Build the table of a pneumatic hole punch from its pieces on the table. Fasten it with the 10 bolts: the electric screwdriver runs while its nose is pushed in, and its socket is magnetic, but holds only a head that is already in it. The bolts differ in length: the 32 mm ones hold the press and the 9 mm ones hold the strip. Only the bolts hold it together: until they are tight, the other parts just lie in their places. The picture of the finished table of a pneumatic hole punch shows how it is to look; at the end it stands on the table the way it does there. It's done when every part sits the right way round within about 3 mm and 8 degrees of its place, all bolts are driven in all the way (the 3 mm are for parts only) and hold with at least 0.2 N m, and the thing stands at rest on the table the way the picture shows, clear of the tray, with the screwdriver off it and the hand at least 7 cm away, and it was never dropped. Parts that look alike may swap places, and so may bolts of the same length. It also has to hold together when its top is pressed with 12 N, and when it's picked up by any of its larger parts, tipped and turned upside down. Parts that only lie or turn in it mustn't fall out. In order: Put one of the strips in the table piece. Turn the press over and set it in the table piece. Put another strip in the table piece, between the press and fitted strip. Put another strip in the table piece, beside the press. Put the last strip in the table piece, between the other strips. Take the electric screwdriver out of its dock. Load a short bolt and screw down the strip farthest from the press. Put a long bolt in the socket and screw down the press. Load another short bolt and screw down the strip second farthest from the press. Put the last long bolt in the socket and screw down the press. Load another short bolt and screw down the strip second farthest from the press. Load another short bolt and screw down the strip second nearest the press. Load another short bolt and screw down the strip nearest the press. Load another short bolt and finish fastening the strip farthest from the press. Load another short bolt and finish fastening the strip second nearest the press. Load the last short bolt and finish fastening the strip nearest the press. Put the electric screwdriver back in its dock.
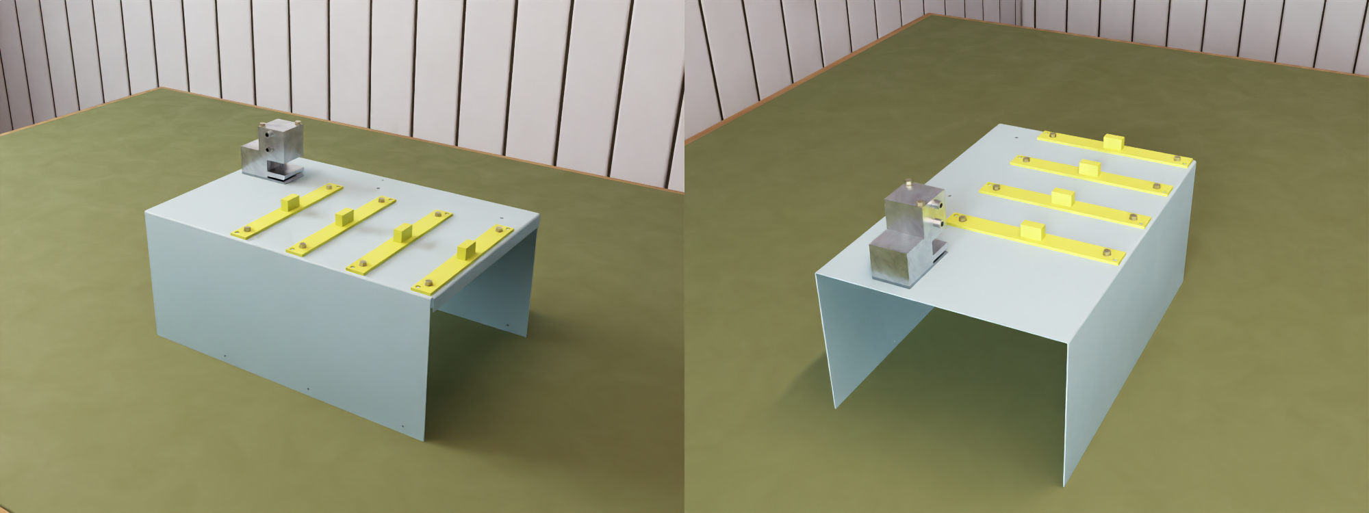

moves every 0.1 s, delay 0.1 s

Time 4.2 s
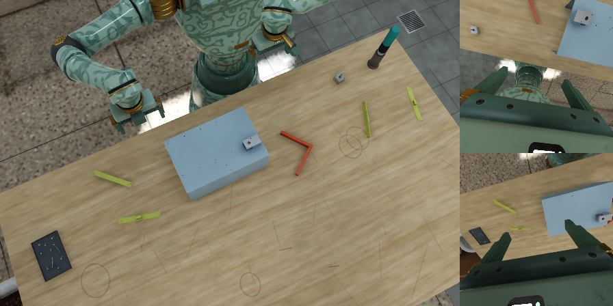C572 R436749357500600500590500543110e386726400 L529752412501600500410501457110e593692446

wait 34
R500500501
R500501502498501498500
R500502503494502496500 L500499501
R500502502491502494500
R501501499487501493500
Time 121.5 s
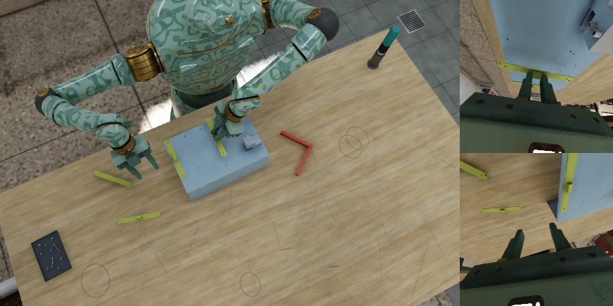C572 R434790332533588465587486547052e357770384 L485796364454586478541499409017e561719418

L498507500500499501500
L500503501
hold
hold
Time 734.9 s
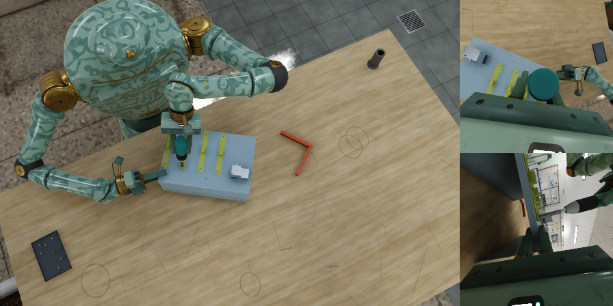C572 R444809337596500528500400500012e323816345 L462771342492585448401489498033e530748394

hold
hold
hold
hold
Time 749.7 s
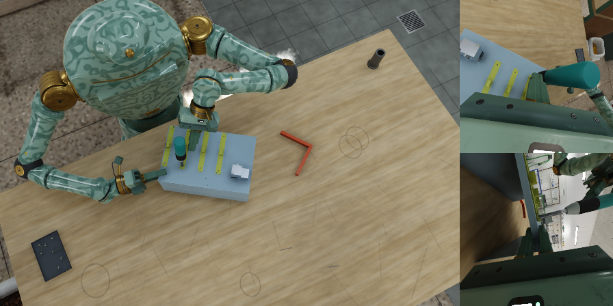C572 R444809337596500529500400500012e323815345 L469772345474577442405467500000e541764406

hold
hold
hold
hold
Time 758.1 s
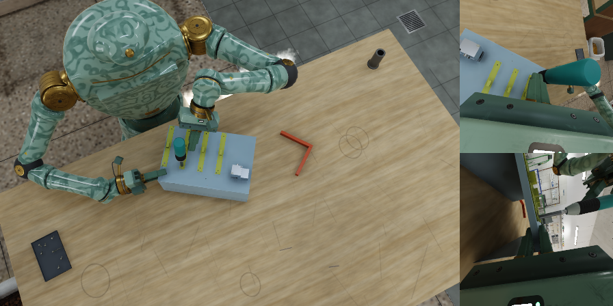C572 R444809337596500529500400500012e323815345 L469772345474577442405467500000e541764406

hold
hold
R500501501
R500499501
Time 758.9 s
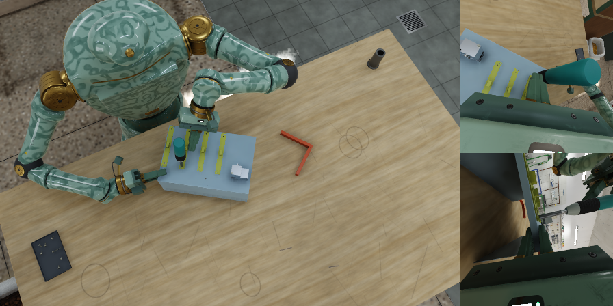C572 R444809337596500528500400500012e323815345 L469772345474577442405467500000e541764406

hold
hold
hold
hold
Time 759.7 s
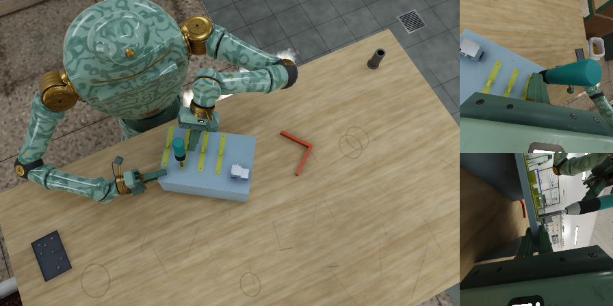C572 R444809337596500528500400500012e323815345 L469772345474577442405467500000e541764406

hold
hold
hold
hold
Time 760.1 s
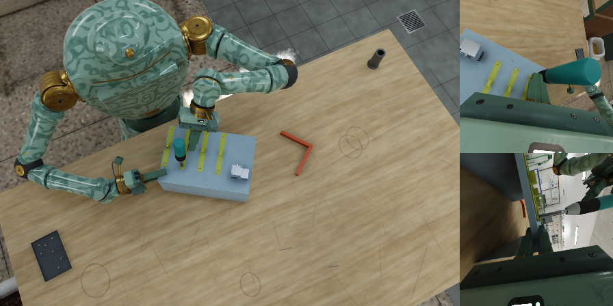C572 R444809337596500529500400500012e323815345 L469772345474577442405467500000e541764406

hold
hold
hold
hold
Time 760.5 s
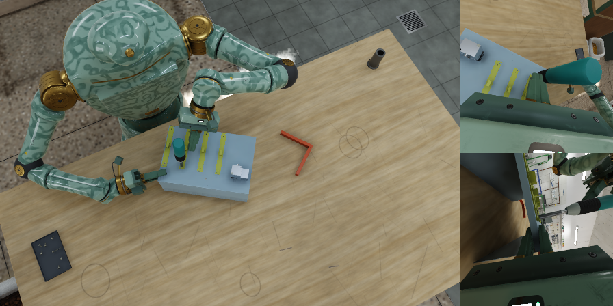C572 R444809337596500528500400500012e323815345 L469772345474577442405467500000e541764406

hold
hold
hold
hold
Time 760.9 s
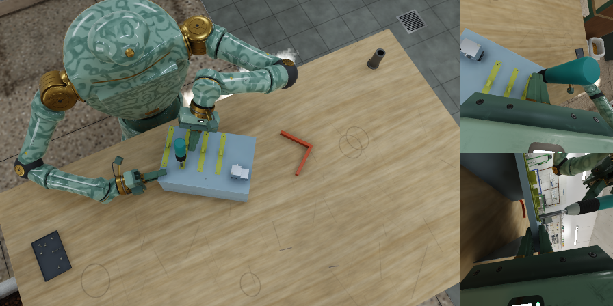C572 R444809337596500528500400500012e323815345 L469772345474577442405467500000e541764406

hold
hold
hold
hold
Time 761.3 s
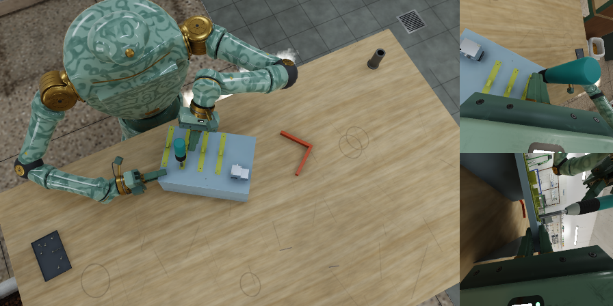C572 R444809337596500529500400500012e323815345 L469772345474577442405467500000e541764406

hold
hold
hold
hold
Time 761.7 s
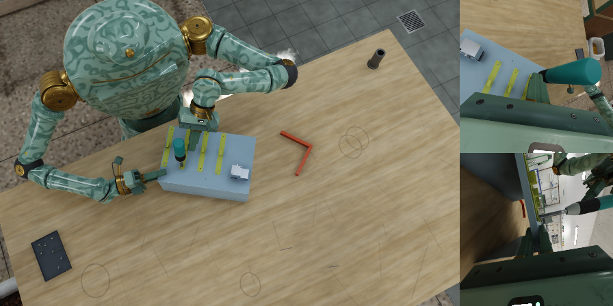C572 R444809337596500528500400500012e323815345 L469772345474577442405467500000e541764406

hold
hold
hold
hold
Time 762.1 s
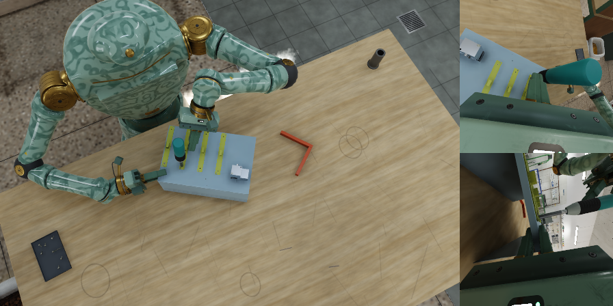C572 R444809337596500529500400500012e323815345 L469772345474577442405467500000e541764406

hold
hold
hold
hold
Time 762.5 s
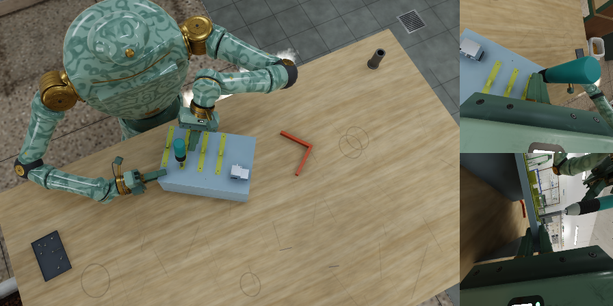C572 R444809337596500528500400500012e323815345 L469772345474577442405467500000e541764406

hold
hold
hold
hold
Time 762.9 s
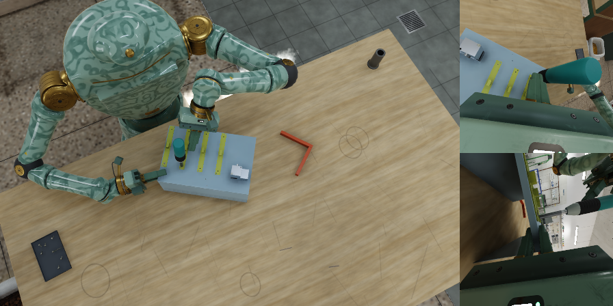C572 R444809337596500528500400500012e323815345 L469772345474577442405467500000e541764406

hold
L500499501
R501500501 L502498503
L504496505
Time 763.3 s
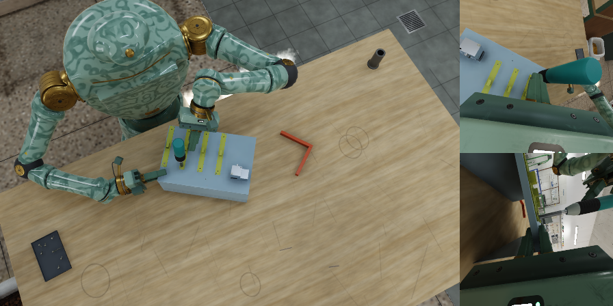C572 R444809337596500528500400500012e323815345 L469772345474577442405467500000e541764406

R501500502 L505493508
L507491511
L509490514
L510490515
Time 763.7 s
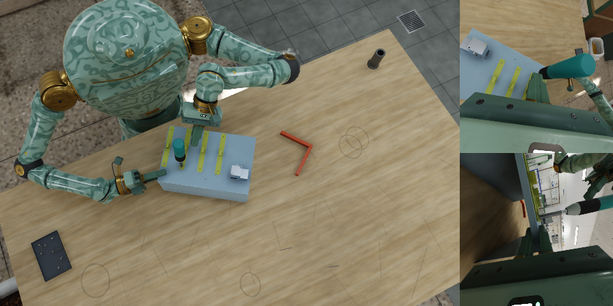C572 R444809337596500528500400500012e323815345 L471769349474577442405467500000e542762409

L508490513
L506492510
L505495507
hold
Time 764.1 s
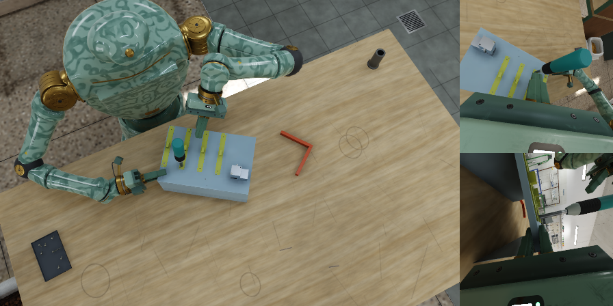C572 R444809337596500528500400500012e323815345 L475766354474577442405467500000e545759416

L501499502
hold
hold
hold
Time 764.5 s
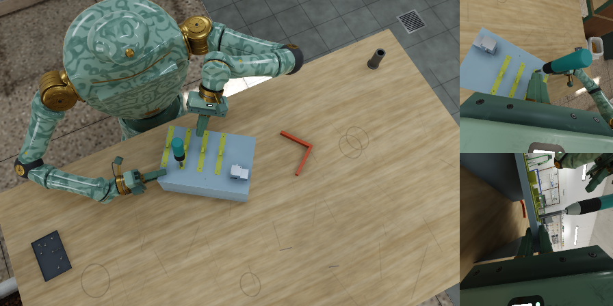C572 R444809337596500528500400500012e323815345 L475766354474577442405467500000e545759416

hold
hold
hold
hold
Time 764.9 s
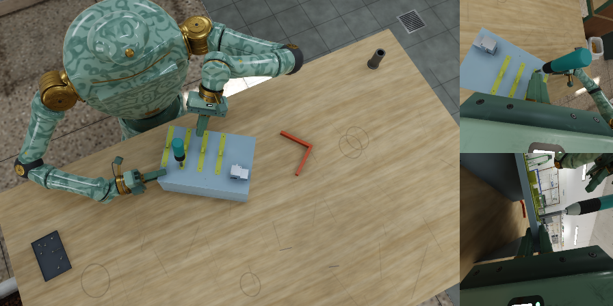C572 R444809337596500529500400500012e323815345 L475766354474577442405467500000e545759416

hold
hold
R502500499 B499500500
R503499497 B497500500
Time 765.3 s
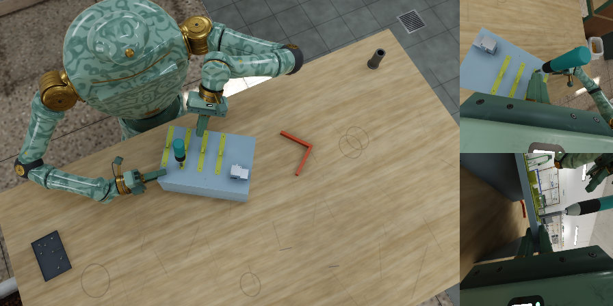C572 R444809337596500529500400500012e323815345 L475766354474577442405467500000e545759416

R504499495 B494500500
R505499493 B492500500
R506499491 B490500500
R507499489 B488500500
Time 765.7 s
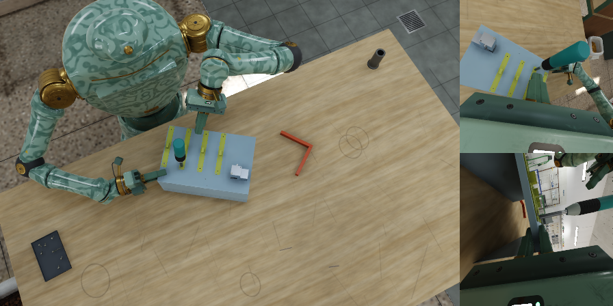C572 R444809337596500529500400500012e324815346 L474766357474577442405467500000e544759418

R507500488 B486500500
R507500488 B485500500
R507499487 B485500500
R507499487 B485500500
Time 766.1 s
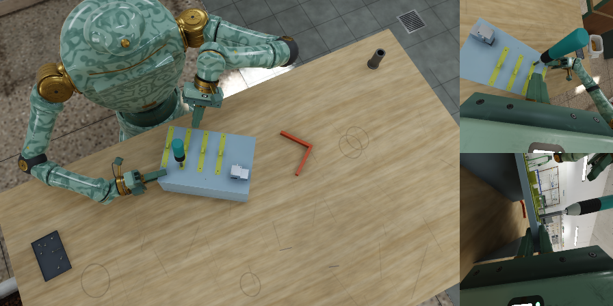C572 R444809337596500529500400500012e325816349 L471766362474577442405467500000e542759423

R507499487 B485500500
R507499488 B485500500
R507499489 B486500500
R506500490 B488500500
